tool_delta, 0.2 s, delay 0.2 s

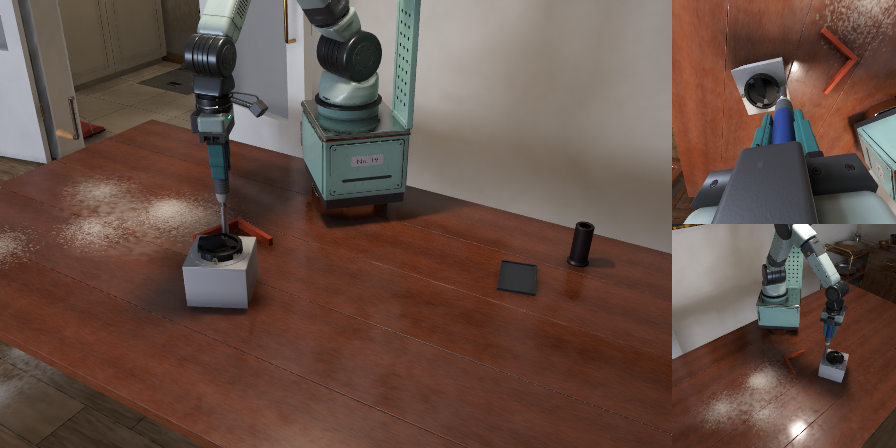R -222 567 1229, 1 100 0, 6 0 100, 29. Camera 820, 0 49 87, 100 -1 0

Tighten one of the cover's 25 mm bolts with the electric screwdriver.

R500500505500501500471
